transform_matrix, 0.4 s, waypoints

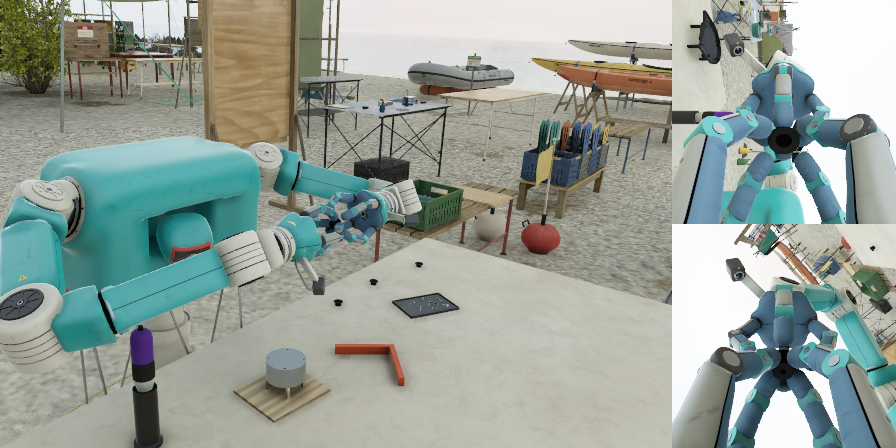R 470 27 352, 0 100 0, -100 0 0, 12, tips 0 -13 123, 13 0 123, 0 12 123, -13 0 123. L 469 48 352, 0 -100 0, 71 0 70, 30, tips 0 23 122, 21 0 122, 0 -21 122, -21 0 122. Base. Camera 1049 -732 675, -57 76 -32, 79 61 5
right matrix: -0.002 -1.000 -0.003 0.470 0.004 -0.003 1.000 0.027 -1.000 0.002 0.004 0.352; gripper: 0.012; thumb: 0.000 -0.013 0.123; index: 0.013 0.000 0.123; middle: 0.000 0.012 0.123; ring: -0.013 0.000 0.123
left matrix: 0.703 0.711 -0.001 0.469 -0.002 0.000 -1.000 0.048 -0.711 0.703 0.002 0.352; gripper: 0.030; thumb: 0.000 0.023 0.122; index: 0.021 0.000 0.122; middle: 0.000 -0.021 0.122; ring: -0.021 0.000 0.122
base: 0.000 0.000 0.000

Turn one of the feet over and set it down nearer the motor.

right gripper: 0.000; thumb: 0.000 -0.010 0.121; index: 0.007 0.001 0.121; middle: -0.001 0.005 0.120; ring: -0.007 0.001 0.120
left matrix: 0.703 0.711 0.000 0.469 -0.001 0.002 -1.000 0.042 -0.711 0.703 0.002 0.353; gripper: 0.035; thumb: 0.000 0.024 0.122; index: 0.024 0.000 0.123; middle: 0.000 -0.024 0.123; ring: -0.024 0.000 0.123
